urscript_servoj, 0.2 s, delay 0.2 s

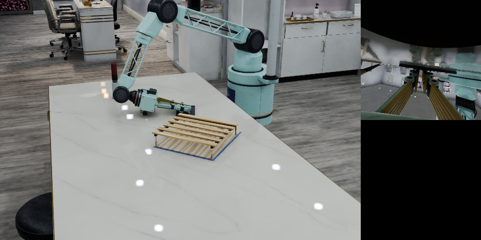R joints -19 66 86 31 99 15, 532 360 24, -94 21 -25, -22 -98 0, 11. Torso joints 8. Base. Camera 1115 2313 786, -25 -89 -38, -96 28 -1
servoj([-0.3364, 1.1435, 1.5090, 0.5460, 1.7347, 0.2567])
rq_move(240)
set_torso([0.008])
set_base([0.000, 0.000, 0.0000])

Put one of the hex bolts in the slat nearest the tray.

servoj([-0.3366, 1.1408, 1.5121, 0.5443, 1.7238, 0.2537])
rq_move(247)
